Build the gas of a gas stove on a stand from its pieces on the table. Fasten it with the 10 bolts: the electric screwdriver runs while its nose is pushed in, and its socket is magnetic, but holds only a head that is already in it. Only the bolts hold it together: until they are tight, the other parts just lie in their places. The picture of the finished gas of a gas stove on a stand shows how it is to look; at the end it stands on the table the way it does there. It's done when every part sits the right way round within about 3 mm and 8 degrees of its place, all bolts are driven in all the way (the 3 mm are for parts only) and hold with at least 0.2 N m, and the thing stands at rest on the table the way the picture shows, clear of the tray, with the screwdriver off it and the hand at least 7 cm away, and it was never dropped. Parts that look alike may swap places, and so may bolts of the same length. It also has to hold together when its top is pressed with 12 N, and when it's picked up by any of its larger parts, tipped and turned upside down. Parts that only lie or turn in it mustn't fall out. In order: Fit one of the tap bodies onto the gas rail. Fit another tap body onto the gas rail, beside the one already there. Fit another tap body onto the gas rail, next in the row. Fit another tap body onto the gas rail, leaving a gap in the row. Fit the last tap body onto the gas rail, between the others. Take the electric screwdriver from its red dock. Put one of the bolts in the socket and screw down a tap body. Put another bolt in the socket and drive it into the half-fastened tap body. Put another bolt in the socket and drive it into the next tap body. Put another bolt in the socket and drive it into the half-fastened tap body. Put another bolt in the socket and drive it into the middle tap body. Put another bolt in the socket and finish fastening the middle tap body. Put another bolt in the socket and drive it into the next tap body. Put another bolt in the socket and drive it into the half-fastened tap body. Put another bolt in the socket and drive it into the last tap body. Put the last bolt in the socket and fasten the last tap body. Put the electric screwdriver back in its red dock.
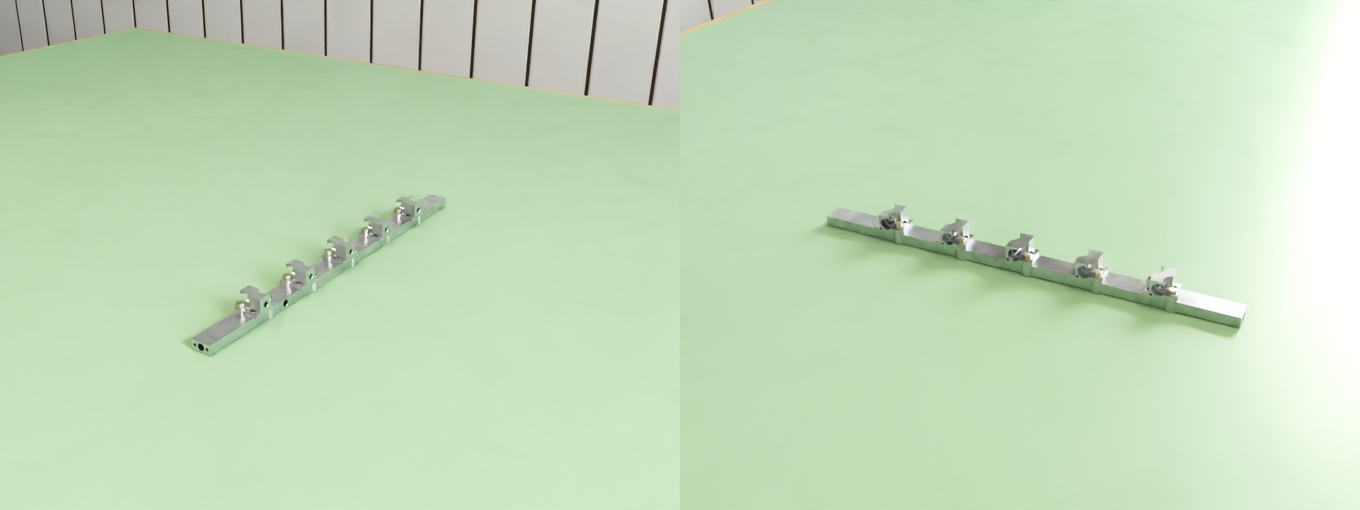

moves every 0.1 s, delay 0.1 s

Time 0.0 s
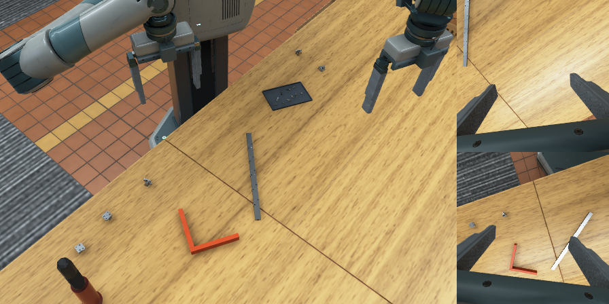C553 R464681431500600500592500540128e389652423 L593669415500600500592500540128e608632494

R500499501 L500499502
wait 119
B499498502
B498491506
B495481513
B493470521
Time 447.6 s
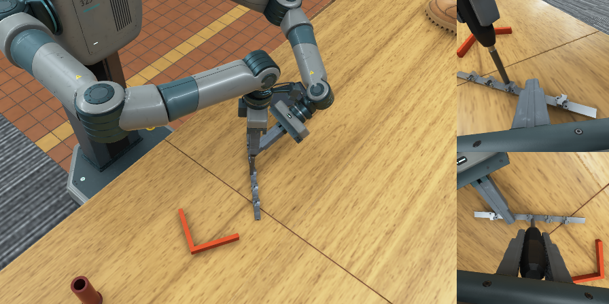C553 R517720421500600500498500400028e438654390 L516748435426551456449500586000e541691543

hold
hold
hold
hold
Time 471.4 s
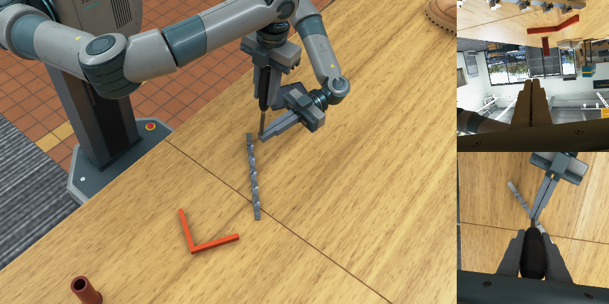C553 R522681427499600499580500439028e443632401 L522718427419513443558500419001e543679539

R498499500501480500500
R498499500501488500500
hold
hold
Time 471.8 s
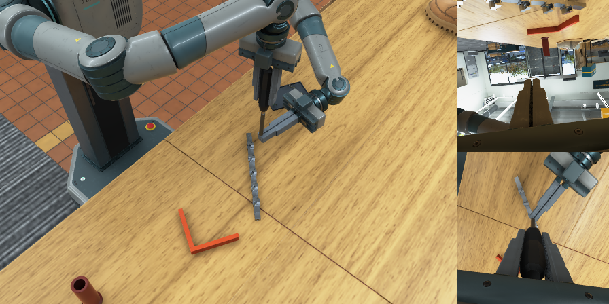C553 R522682427499600500590500457028e443633400 L522718427419513443558501419002e543679539

hold
hold
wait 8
L498498500500500500514
L498499500500500500509
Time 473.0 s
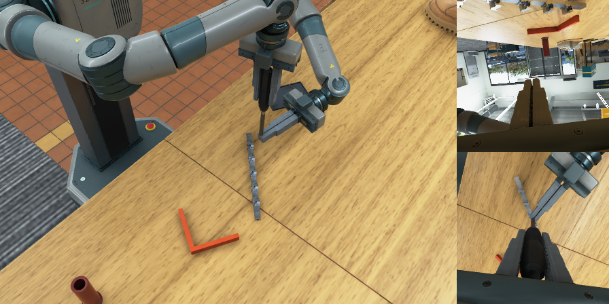C553 R522682427500600500591500458028e443633400 L522718427419513443558501418002e543679539

hold
hold
hold
hold
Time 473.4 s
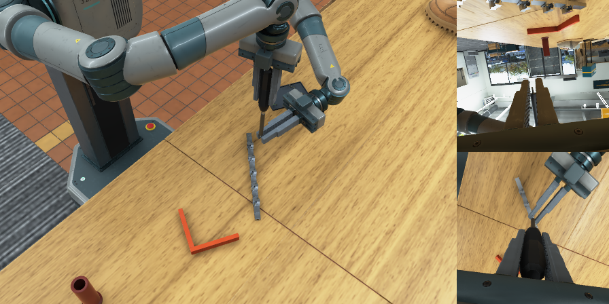C553 R522682427500600500591501458028e443633400 L521718427419513443558501418011e543680539

hold
L500499501
L502499503
L504503502501500498500
L505508500502501496500
R498502500 L503516492505502492500
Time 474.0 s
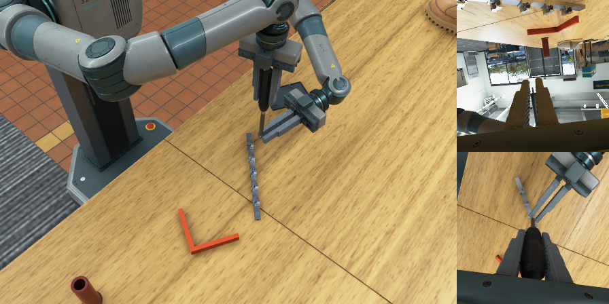C553 R522682427500600500591501458028e443633400 L523719428419514443558500419011e543680539

R497507499 L498526483508503488497
R497518498 L492536472511504483505
R496530496 L486544463513505479495
R495543495 L484546461513505479500
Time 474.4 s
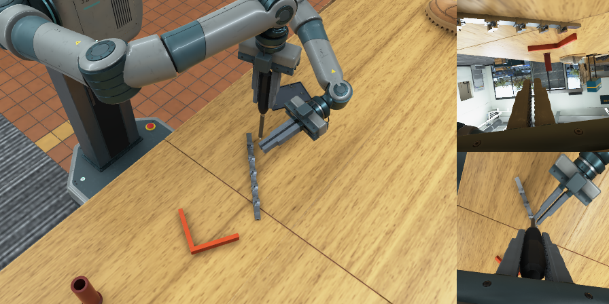C553 R522685427500600500591501458028e443634399 L522727422420528447555500417006e542678532

R494555494 L485545465512504480500
R493559495501500500500 L489540473509503484500
R494557497 L492532482507502489500
R495549500 L495524490504501493500
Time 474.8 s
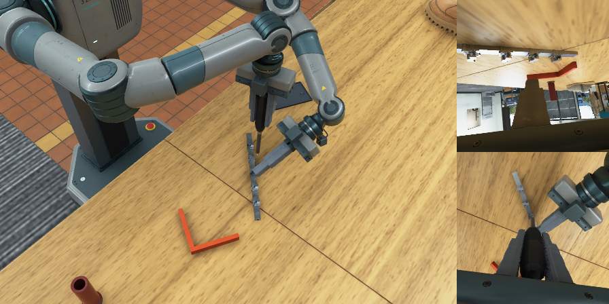C553 R520701425500600501591501458028e442643396 L519740412425548455551500414000e536676516

R496538500 L496516496
R498527501 L498509499
R498517501
R498509501
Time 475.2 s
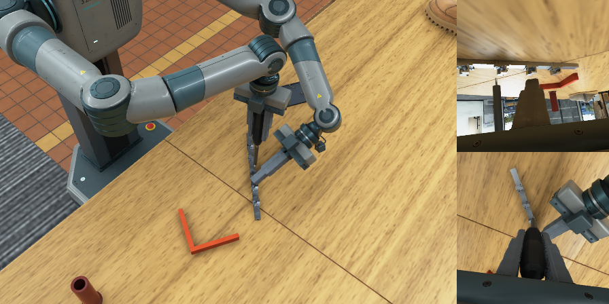C553 R520714425499600501591501458028e441651393 L518746410426553457551501414000e533678510

hold
hold
hold
hold
hold
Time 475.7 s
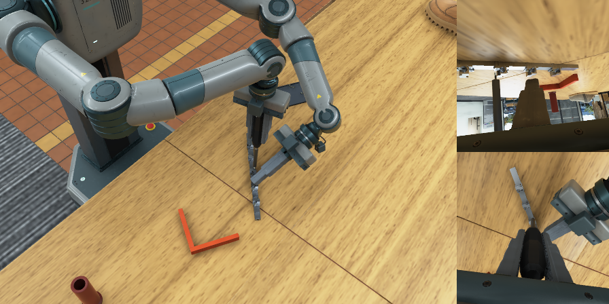C553 R520716425500600501591501458028e440653393 L518746410427553457551500414000e533678510

hold
hold
hold
hold
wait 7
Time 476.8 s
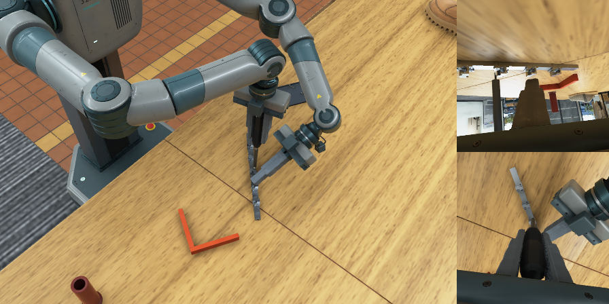C553 R520716425500600501591501458028e440653393 L518746410427553457551500414000e533678510

hold
hold
hold
hold
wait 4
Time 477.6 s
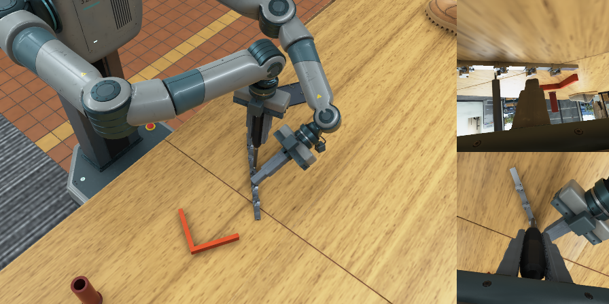C553 R520716425500600501591501458028e440653393 L518746410427553457551500414000e533678510

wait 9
R499499500
hold
R500500499
R500501500
R499502500
R499503500
